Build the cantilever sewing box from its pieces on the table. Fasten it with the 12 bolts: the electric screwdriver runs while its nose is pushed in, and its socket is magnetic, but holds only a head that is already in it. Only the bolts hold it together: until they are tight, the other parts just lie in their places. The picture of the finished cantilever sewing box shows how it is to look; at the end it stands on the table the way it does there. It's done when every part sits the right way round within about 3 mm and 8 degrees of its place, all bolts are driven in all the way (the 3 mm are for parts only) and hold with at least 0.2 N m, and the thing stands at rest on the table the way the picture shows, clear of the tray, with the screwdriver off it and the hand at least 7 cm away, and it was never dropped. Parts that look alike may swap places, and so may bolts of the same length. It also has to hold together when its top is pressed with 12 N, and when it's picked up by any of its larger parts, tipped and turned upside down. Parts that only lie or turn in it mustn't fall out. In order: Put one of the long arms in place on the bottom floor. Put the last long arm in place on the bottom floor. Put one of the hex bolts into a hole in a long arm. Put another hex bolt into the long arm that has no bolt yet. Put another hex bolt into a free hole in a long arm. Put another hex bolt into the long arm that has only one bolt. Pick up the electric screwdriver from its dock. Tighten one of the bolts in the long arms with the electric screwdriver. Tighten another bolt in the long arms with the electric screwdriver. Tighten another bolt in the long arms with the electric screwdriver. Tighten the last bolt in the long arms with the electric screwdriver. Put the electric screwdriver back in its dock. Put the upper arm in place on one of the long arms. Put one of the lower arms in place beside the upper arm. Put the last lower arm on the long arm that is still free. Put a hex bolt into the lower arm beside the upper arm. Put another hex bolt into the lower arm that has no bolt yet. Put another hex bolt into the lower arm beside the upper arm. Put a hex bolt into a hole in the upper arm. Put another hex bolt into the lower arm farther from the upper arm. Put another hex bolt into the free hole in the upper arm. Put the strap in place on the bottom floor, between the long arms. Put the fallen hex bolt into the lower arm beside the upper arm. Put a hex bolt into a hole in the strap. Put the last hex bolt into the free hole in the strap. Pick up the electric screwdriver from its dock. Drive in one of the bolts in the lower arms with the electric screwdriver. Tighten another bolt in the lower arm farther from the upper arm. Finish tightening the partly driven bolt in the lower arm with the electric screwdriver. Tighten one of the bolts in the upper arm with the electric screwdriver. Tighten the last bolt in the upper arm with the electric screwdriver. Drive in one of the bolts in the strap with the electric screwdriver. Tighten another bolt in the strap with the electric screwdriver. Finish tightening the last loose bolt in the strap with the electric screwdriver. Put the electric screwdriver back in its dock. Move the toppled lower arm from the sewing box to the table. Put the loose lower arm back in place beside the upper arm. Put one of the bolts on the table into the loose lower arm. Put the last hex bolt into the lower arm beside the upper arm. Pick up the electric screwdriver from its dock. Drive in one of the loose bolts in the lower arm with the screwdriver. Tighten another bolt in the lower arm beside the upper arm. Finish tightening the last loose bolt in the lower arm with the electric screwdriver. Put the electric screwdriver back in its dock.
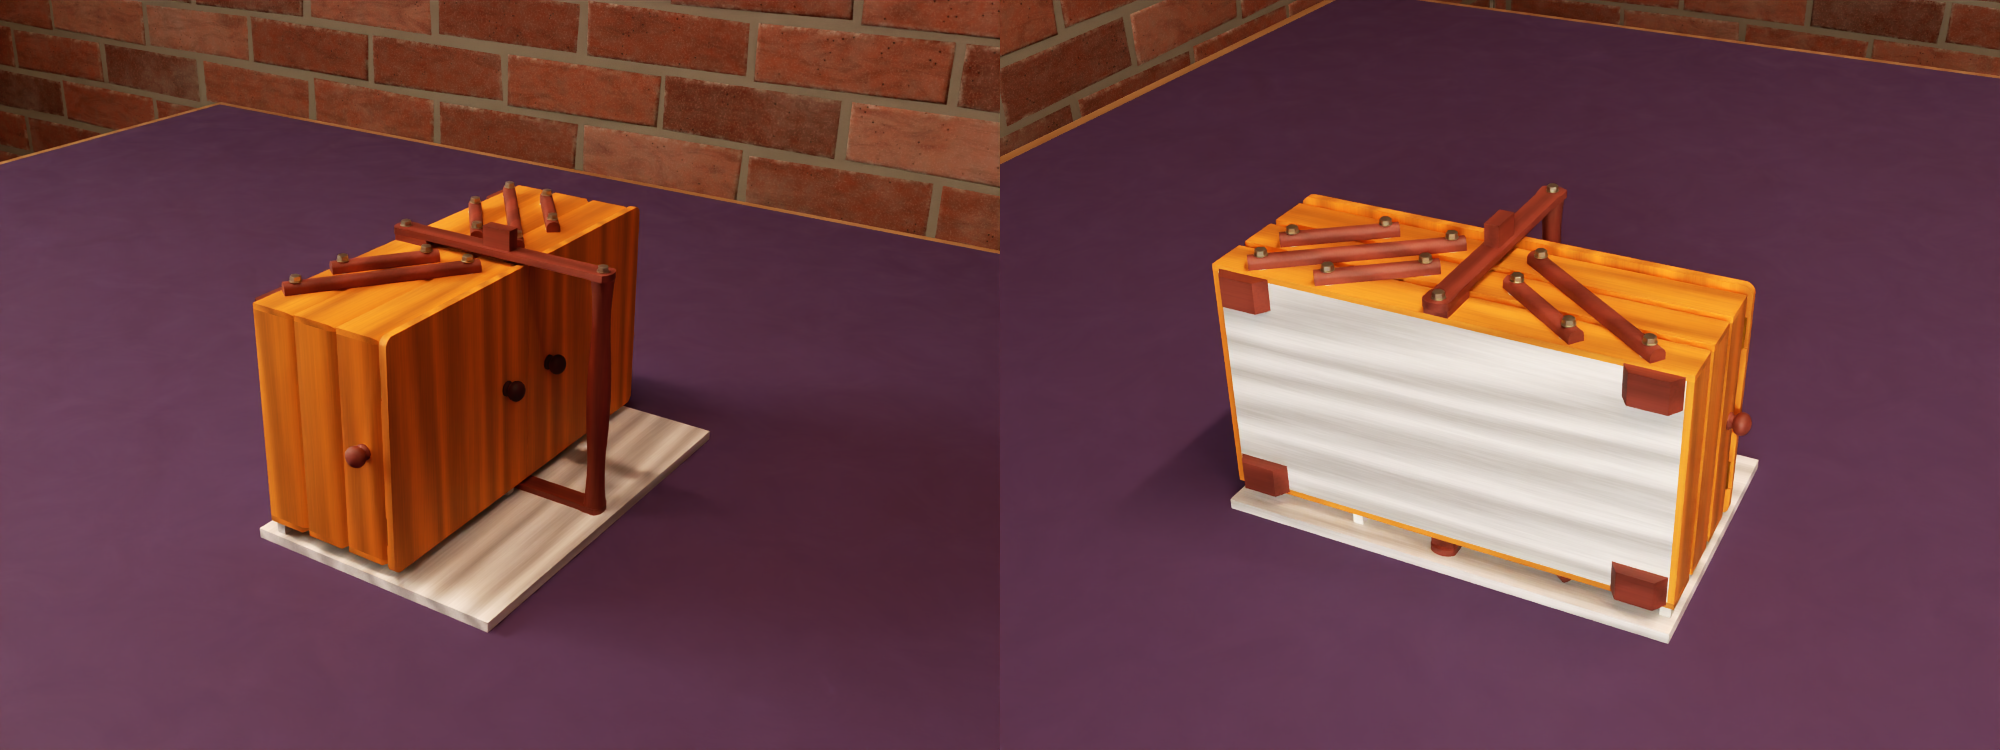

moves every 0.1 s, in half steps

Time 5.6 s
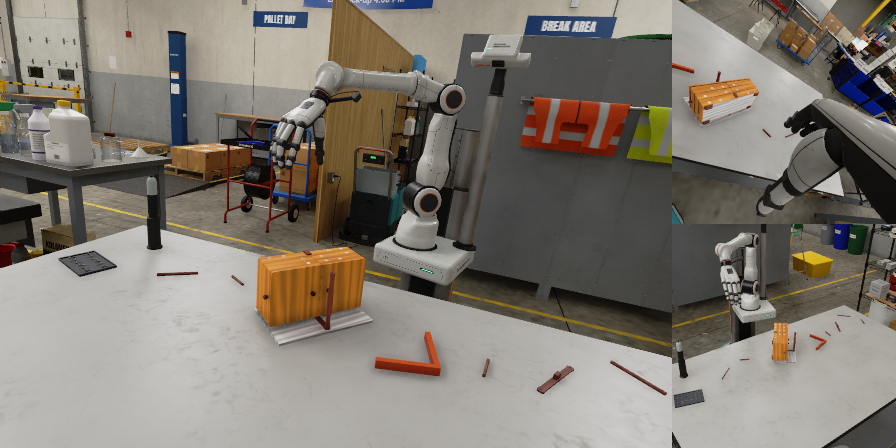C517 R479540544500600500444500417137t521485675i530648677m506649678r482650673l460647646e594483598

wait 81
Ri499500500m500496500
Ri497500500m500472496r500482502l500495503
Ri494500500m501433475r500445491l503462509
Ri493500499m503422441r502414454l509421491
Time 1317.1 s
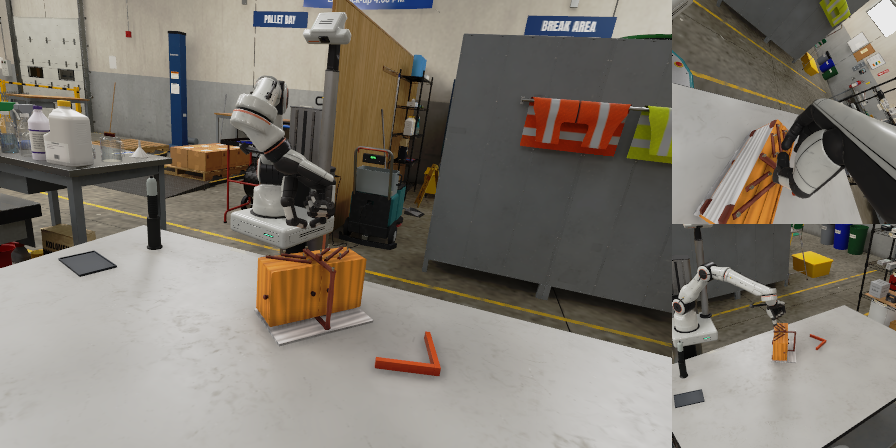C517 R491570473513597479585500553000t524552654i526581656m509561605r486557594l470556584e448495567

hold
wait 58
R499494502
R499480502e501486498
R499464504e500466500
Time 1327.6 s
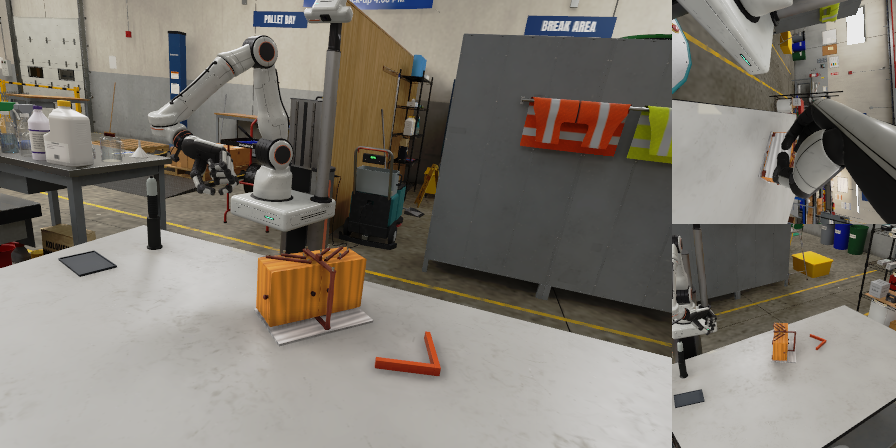C517 R414570536529570435594493534000t524552654i526581656m509561605r486557594l470556584e428459612

R426522572481512501500
R426524572479514501500
R428526570479516501500
R434526572481518501500
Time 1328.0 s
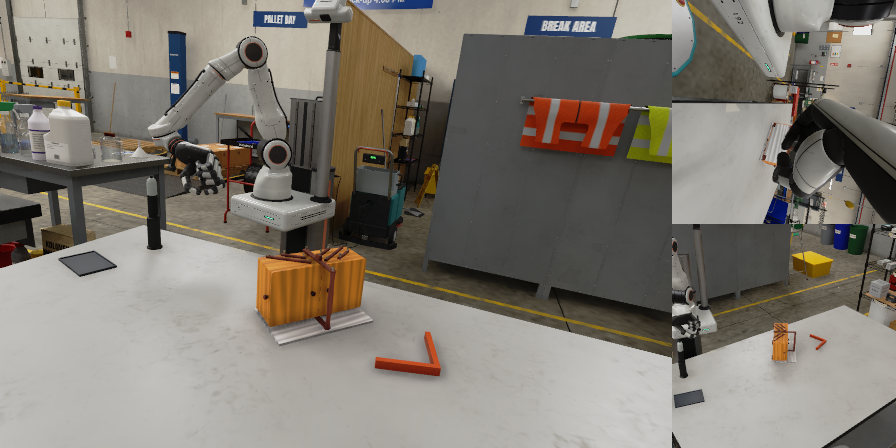C517 R398575551521556420597497524000t524552654i526581656m509561605r486557594l470556584e420460615

R436526572481518501500
R441528567481518501500
R443528560483520502500
R452524552487520501500
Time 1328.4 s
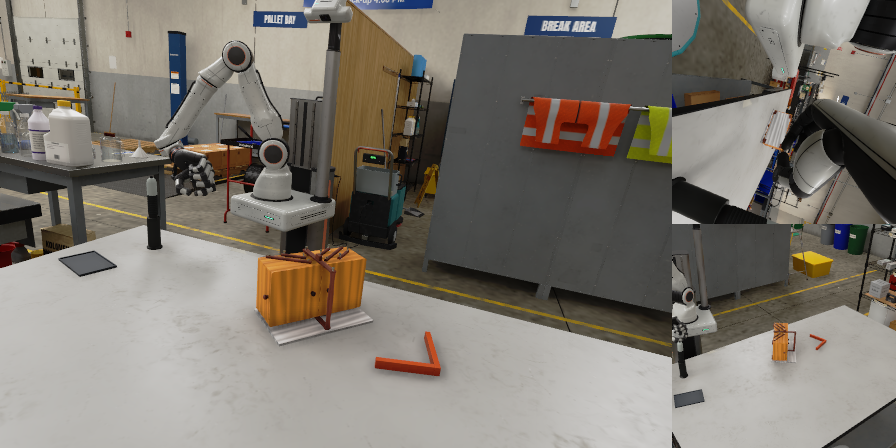C517 R386579563510544411599499511000t524552654i526581656m509561605r486557594l470556584e408464621

R460520543489516501500
R467520531491514502500
R473518516494512500500
R484512506498508501500
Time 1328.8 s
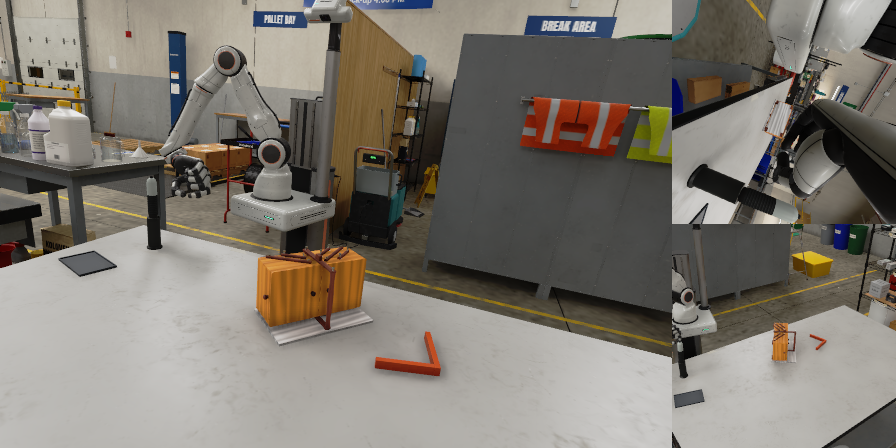C517 R377584570500535406600500500000t524552654i526581656m509561605r486557594l470556584e399468626

R495504503
hold
hold
hold
hold
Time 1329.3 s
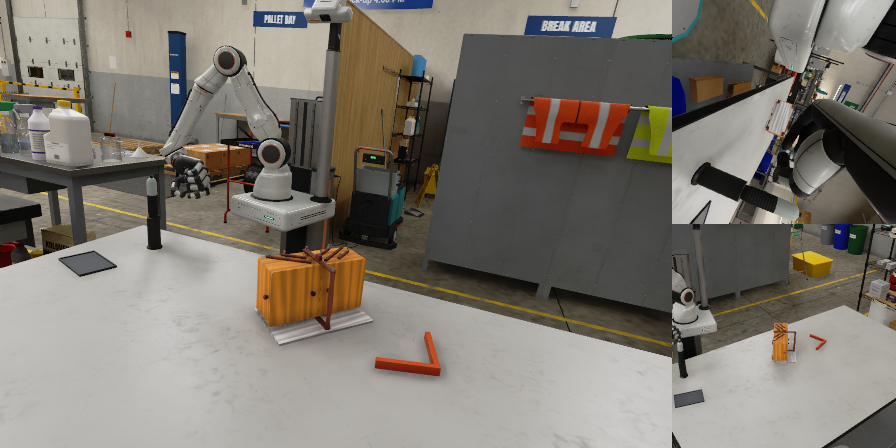C517 R377584570499536407600500499000t524552654i526581656m509561605r486557594l470556584e399468626

Rt510506503i500504500m499501504r500500501
Rt542522500i501512499m499505513r499502510l500500504
Rt561543487i503526497m498524533r497514532l497504517
Rt556560468i505523494m498544541r496530544l490519534
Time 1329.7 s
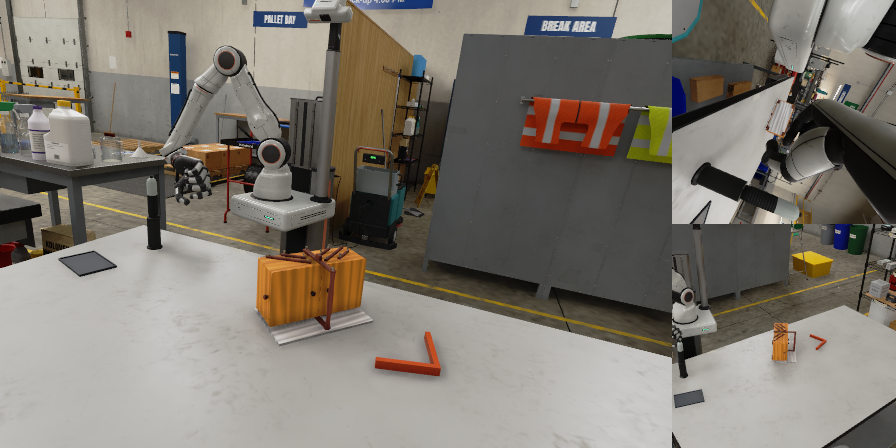C517 R377584570499536407600500499000t565572656i527594655m508568621r485559607l469556590e399468626

Rt528563457i504520495m499543534r496548542l486535537
Rt504543469i504509496r498539524l487530524
Rt497520485i503506498m500517507l493521510
Rt495506496i502502499m500511504r500509503l498510503
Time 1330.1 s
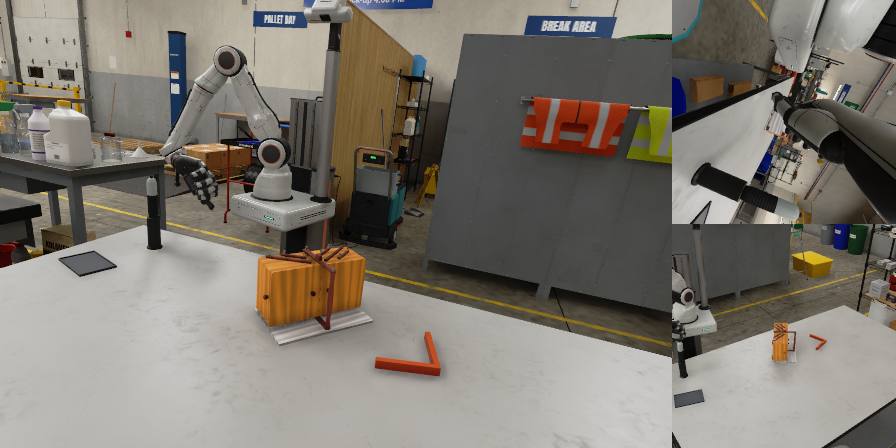C517 R377584570499536407600500499000t593634614i532613649m507612655r481607649l456591627e399468626

Rt498501500r500504501l499506502
Rt498501500
hold
hold
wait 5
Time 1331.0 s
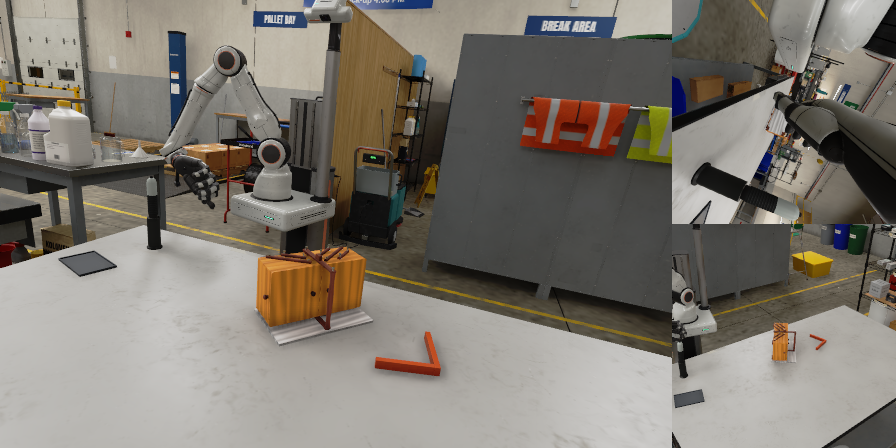C517 R377584570499536407600500499000t591635614i533614649m507620658r481611650l455597629e399468626

R502500486
R504500468
R506502452
R507502442
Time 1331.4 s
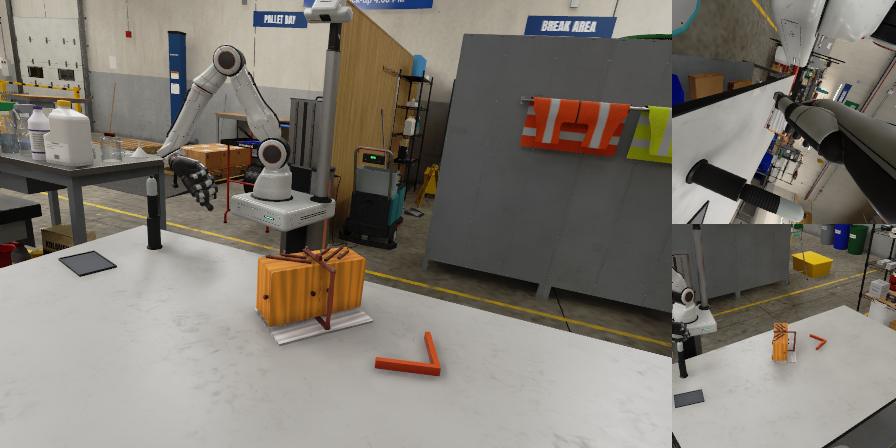C517 R378584562499536407600500499000t591635614i533614649m507620658r481611650l455597629e399468623

R493500438
R473498437
R460500438
R459500436
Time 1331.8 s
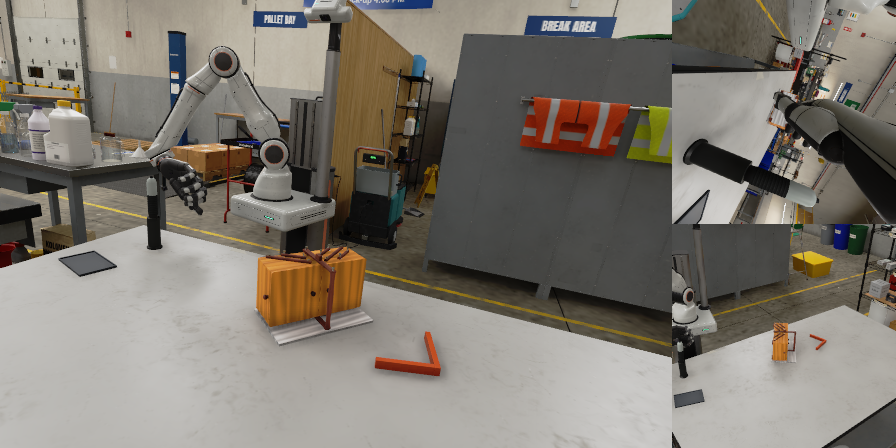C517 R373584550499537407600500499000t591636614i533614649m507620658r481611650l455597629e397470617

R460498438
R460498440
R458500446
R459500452
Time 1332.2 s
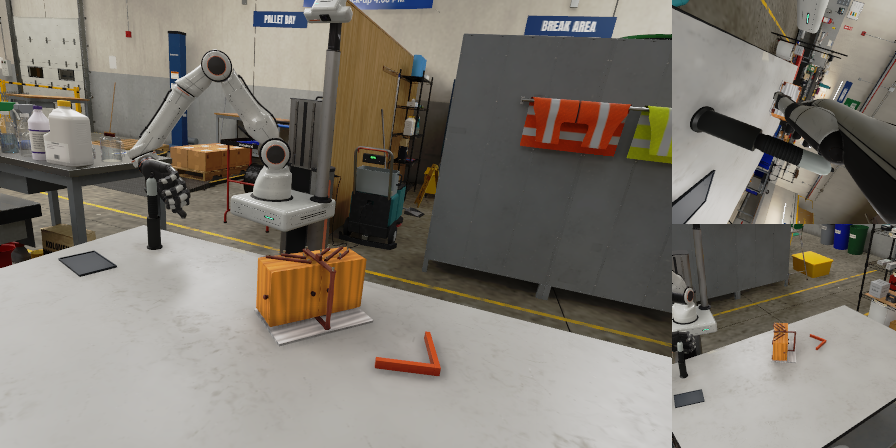C517 R364584537500537407600500500000t591636614i533614649m507620658r481611650l455597629e392474611

R465498466
R471498476
R479500484
R484500490i500496498m500495498r500495498l500496498
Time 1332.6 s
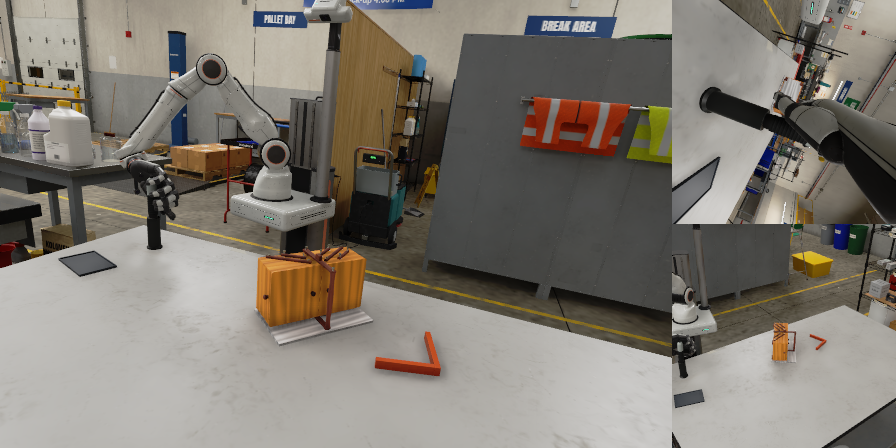C517 R357585530500536407600500500000t591636614i533614649m507620658r481611650l455597629e388478608

R491498496i499482490m500479489r501481489l502485490
R496496499i499482490m500480489r501481489
Ri499483489m500482487r501483488l502487489
R502498501i500486487m500485486r500486486l501489488
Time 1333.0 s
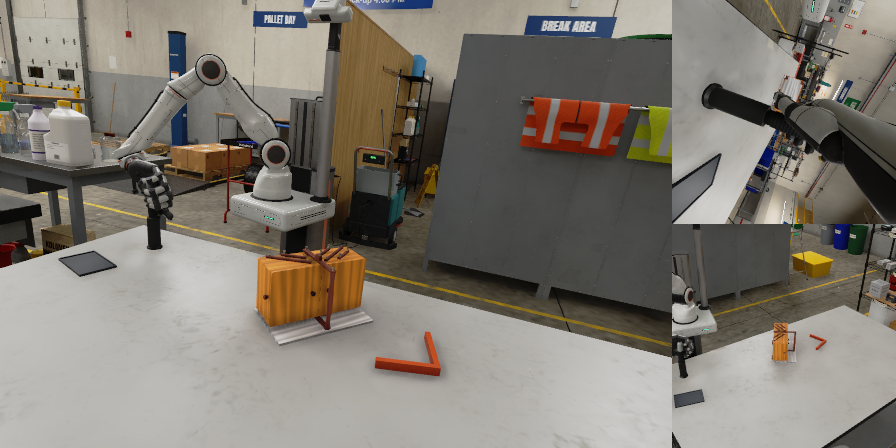C517 R356584529499536407600500499000t591636614i532593636m507596644r483589636l458580617e388478608

Ri500488486m500486485r500487485l501490488
R502498499i500490486m500488485r500489485l501492487
R505498497i500501502m501491484r501491484l500494487
Rm501491484r501492484l500495487
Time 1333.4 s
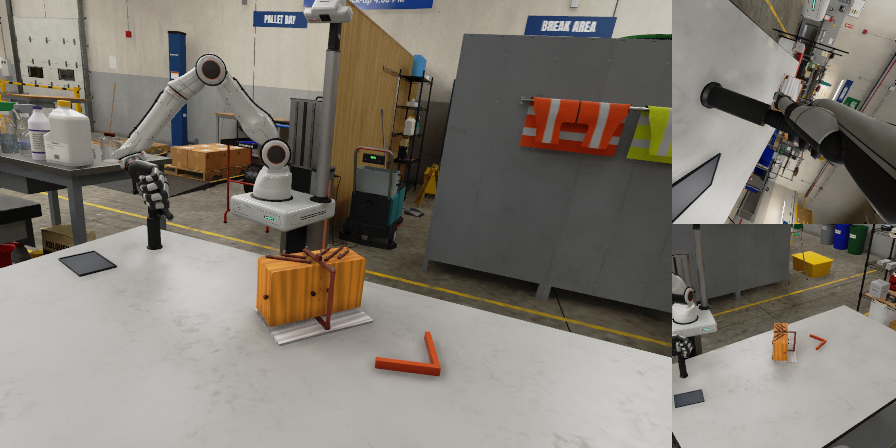C517 R357584529499536407600500499000t591636614i532584627m507580623r483574615l459569599e388478607

R504498501m501490483r500492484l500494487
R502498499m500490483r499492483l500495487
Ri500499498m499496492r500496493l500498495
R502498499t499501499i500498498m499500500r500500501l500500501
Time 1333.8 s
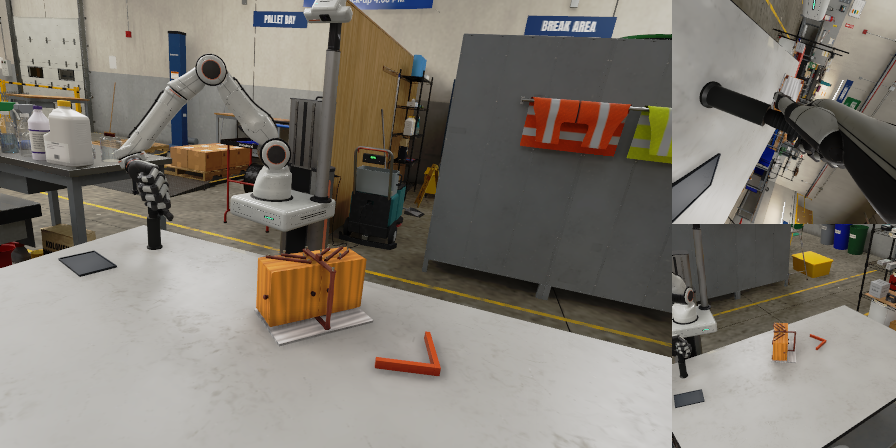C517 R357584528499536407600500499000t591636614i532586630m507570608r483566598l458564586e388478607

R504496499t496502499i500498497m500500499r500501500l500500501
R504496499t494503499i500497497m500500499r500500499
R504498499t493503499i500497496r500500499l500500499
R504498499t493503499i500497496m500500498r500500499
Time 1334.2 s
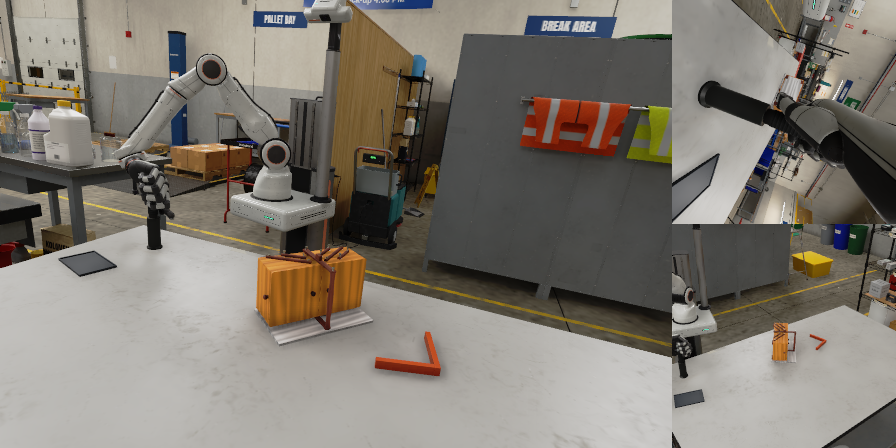C517 R357584528499536407600500499000t584639612i532582625m507570609r483567599l458564587e388478607

R502498499t494503499i500497496m500499497r500500497l500500499
R502498499t495502499
R502498499i500498497m500499497
R504498499t501500500i499498497m500499497r500500497l500500499
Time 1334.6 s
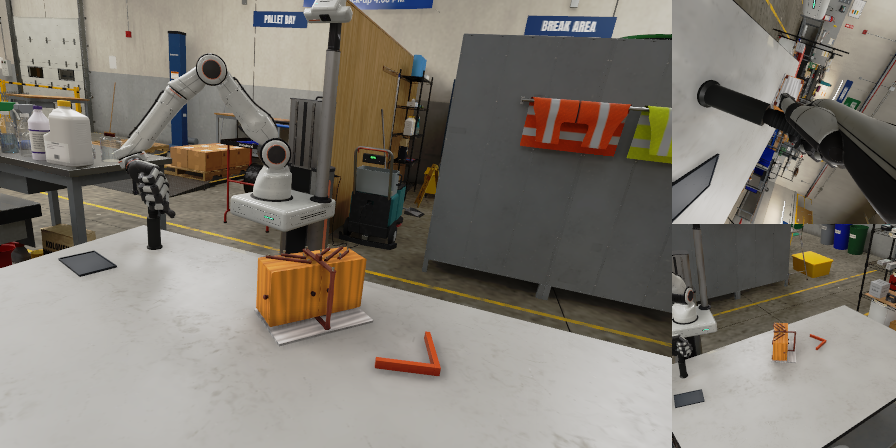C517 R357584527499536407600501499000t579641611i532580621m507568607r483566596l458564586e388478607

R505498497t505498501m500499497l500500499
R503498497t509496502i500498497m500499497
Rt509495502i500498497m500499497r500500498l500500499
Ri500498497m500499496r500500498l500500499
